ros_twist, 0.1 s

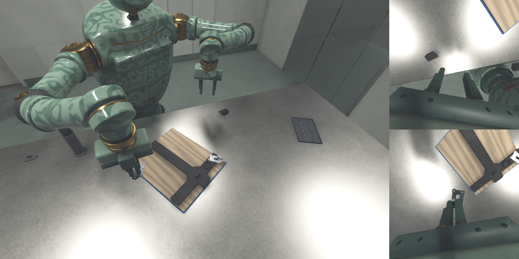R 624 -329 201, -1 0 -100, 36 93 0, 7. L 441 129 122, 0 0 -100, -77 -64 0, 44. Base. Camera 923 -396 643, -50 46 -73, 68 73 0

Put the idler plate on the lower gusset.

right_twist: {linear: {x: 0.115, y: 0.095, z: -0.138}, angular: {x: 0.00, y: 0.01, z: 0.61}}
right_gripper: {position: 0.000}
left_twist: {linear: {x: 0.000, y: 0.000, z: 0.000}, angular: {x: 0.00, y: 0.00, z: 0.00}}
left_gripper: {position: 0.044}
cmd_vel: {linear: {x: 0.000, y: 0.000}, angular: {z: 0.00}}
